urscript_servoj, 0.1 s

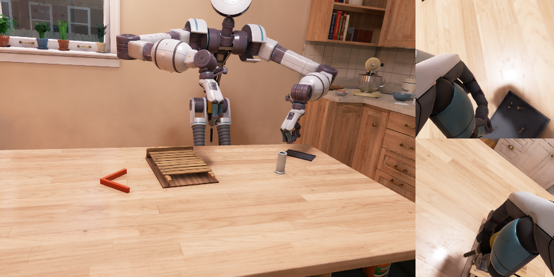R joints 99 57 -84 105 62 -68 50, 738 -264 212, -18 0 -98, 98 4 -18, 19, tips 22 39 152, 34 77 154, 9 80 153. L joints 85 47 -80 101 68 -71 -18, 674 202 81, -3 44 -90, -34 84 42, 0, tips 24 -50 133, 28 -65 135, 9 -54 88. Torso joints 491. Base. Camera 2050 -702 539, -91 30 -29, 29 96 8
servoj([1.7312, 0.9934, -1.4737, 1.8296, 1.0851, -1.1948, 0.8676]) # right
rq_move(214) # right
set_thumb([0.022, 0.039, 0.152]) # right
set_index([0.034, 0.077, 0.154]) # right
set_middle([0.009, 0.080, 0.153]) # right
servoj([1.4882, 0.8245, -1.3948, 1.7650, 1.1786, -1.2370, -0.3110]) # left
rq_move(255) # left
set_thumb([0.024, -0.050, 0.133]) # left
set_index([0.028, -0.065, 0.135]) # left
set_middle([0.009, -0.054, 0.088]) # left
set_torso([0.491])
set_base([0.000, 0.000, 0.0000])

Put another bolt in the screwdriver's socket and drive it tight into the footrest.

servoj([1.6961, 1.0525, -1.4920, 1.8416, 1.0241, -1.1414, 0.8056]) # right
rq_move(246) # right
set_thumb([0.023, 0.062, 0.144]) # right
set_index([0.032, 0.068, 0.152]) # right
set_middle([0.008, 0.066, 0.148]) # right
servoj([1.4299, 0.8777, -1.3369, 1.7276, 1.3584, -1.1454, -0.4393]) # left
set_thumb([0.023, -0.050, 0.132]) # left
set_index([0.028, -0.064, 0.134]) # left
set_middle([0.009, -0.054, 0.087]) # left
set_base([0.000, 0.000, 0.0001])
